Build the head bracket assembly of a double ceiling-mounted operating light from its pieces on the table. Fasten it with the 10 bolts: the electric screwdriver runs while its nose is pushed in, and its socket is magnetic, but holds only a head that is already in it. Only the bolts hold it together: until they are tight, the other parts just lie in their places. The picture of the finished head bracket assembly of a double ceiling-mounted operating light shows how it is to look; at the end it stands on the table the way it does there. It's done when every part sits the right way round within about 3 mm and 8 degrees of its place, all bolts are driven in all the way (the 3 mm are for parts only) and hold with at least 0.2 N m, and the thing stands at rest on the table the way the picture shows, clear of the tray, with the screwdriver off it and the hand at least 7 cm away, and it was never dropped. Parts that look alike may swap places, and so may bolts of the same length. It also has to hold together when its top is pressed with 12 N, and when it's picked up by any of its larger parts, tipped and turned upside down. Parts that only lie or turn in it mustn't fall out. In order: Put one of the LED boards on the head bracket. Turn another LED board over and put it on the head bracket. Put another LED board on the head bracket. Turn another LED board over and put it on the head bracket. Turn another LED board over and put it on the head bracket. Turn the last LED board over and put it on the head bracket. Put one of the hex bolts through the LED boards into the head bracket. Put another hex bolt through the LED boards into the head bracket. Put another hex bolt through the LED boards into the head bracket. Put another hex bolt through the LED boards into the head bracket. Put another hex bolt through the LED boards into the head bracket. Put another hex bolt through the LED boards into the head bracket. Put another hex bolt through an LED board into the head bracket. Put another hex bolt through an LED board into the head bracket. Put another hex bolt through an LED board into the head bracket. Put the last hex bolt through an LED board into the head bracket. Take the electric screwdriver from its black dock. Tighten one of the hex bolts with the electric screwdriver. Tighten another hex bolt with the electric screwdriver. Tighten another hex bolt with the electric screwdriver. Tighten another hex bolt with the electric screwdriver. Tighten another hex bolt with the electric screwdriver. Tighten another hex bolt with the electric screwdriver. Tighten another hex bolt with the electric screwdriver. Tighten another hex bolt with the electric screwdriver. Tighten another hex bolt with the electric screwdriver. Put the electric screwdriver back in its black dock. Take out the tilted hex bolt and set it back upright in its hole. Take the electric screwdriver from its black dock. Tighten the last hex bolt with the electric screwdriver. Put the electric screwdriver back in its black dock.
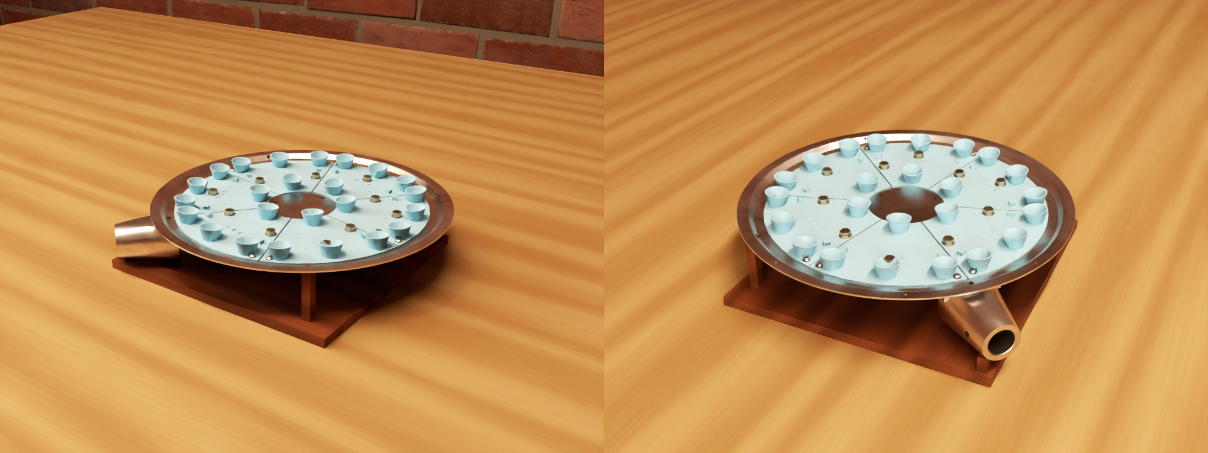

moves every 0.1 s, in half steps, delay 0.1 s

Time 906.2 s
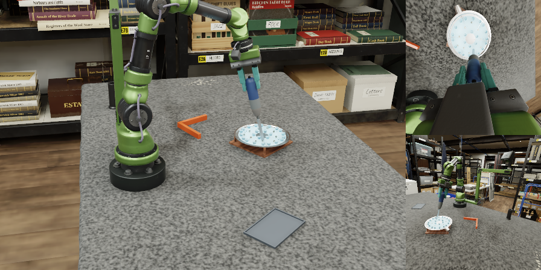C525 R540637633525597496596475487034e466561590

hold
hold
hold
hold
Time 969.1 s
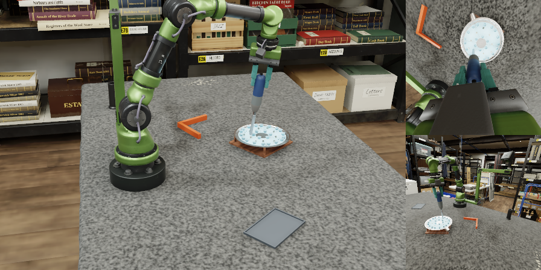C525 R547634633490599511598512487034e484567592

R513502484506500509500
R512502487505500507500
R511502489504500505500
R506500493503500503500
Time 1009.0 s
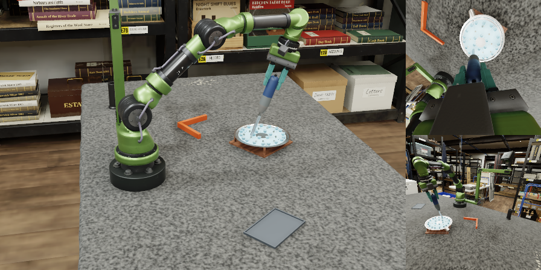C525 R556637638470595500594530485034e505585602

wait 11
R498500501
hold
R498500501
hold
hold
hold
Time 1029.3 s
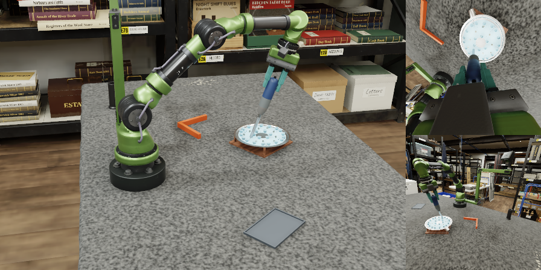C525 R556638638470595499594530487034e505585602

hold
hold
hold
hold
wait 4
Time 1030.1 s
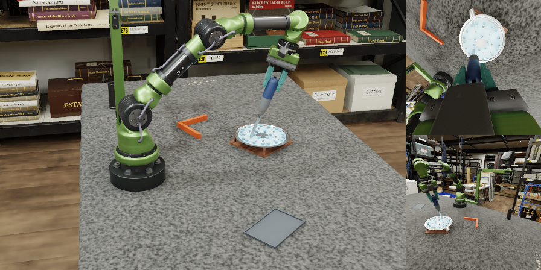C525 R556638638470595499594530487034e505585602

hold
hold
hold
hold
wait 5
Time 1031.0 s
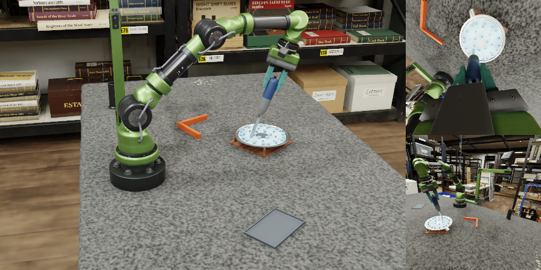C525 R556638638470595499594530487034e505585602

hold
hold
hold
hold
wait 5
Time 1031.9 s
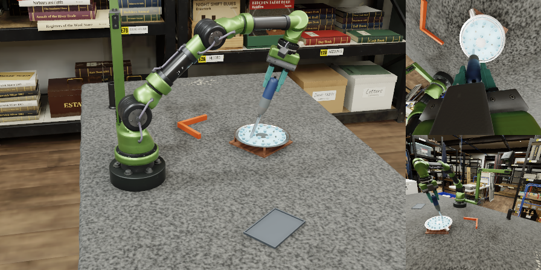C525 R556638638470595499594530487034e505585602

hold
hold
hold
hold
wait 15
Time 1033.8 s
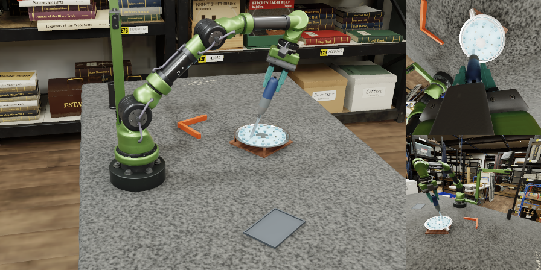C525 R556638638470595499594530487034e505585602

hold
R497498499499500498500
R490496497500500494500
R481492497502500488500
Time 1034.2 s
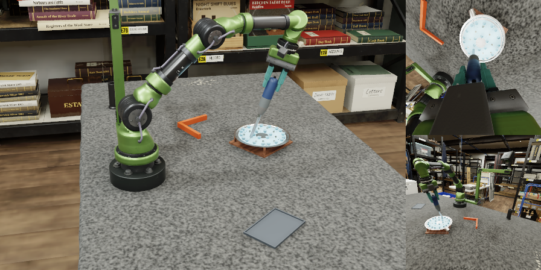C525 R556638638471596499595529487034e504584602

R474492495502500484500
R467490494503500480500
R461492494504500477500
R461492494503500475500
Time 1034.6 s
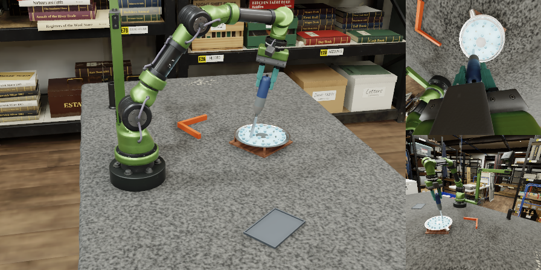C525 R549636637484599502598516487034e494574597

R464494495502500478500
R470496495502500482500
R477498496501500487500
R487498499
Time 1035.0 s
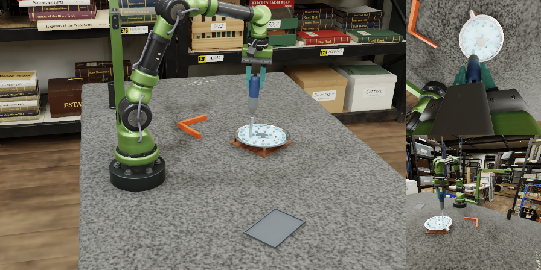C525 R542636635500600504599501487034e478565592

R496498500499500498500
hold
hold
hold
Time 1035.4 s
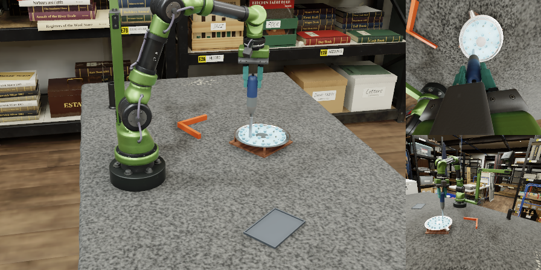C525 R541636635502600504599499487034e475564592

hold
hold
hold
hold
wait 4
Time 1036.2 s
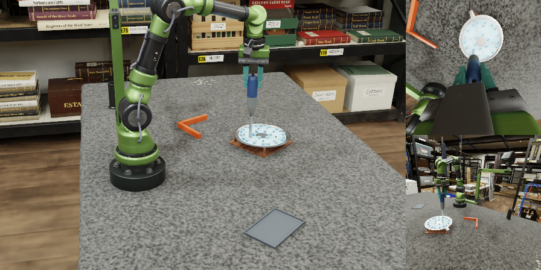C525 R541636635502600504599499487034e475564592

hold
hold
hold
hold
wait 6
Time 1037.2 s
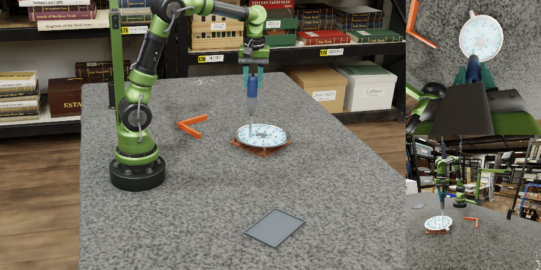C525 R541636635502600504599499487034e475564592

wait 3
R500500500
R500504500
R499506498
R499510498
R500512500
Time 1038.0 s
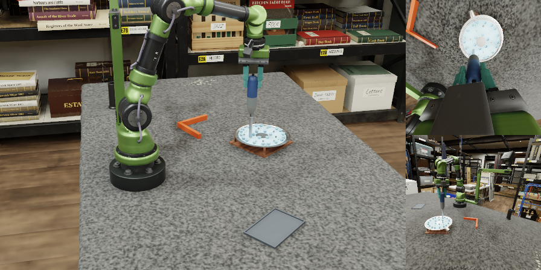C525 R541636635502600504599499487034e475564592

R500514500
hold
R499512498
R499512498
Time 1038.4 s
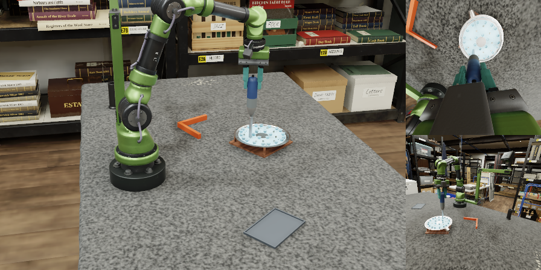C525 R541637635502600504599499487034e476564592

hold
hold
R499512498
hold
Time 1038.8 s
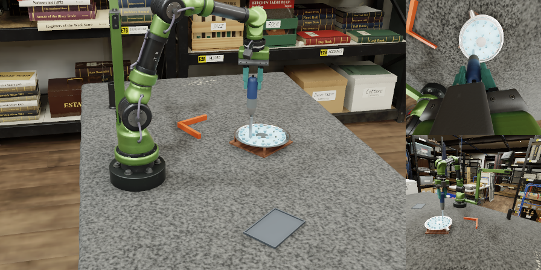C525 R541637635502600504599499487034e476564592

R499514498
hold
hold
hold
